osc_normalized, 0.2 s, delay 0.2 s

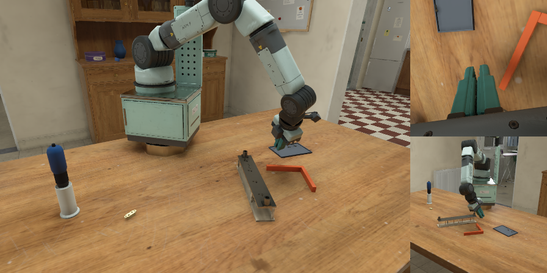R 61 457 92, -50 -10 -86, 67 58 -46, 6. Camera 911 387 472, -89 -21 -40, -24 97 2

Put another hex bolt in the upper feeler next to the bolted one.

[0.175, -0.121, 0.017, 0.256, 0.133, 0.005, 1.00]
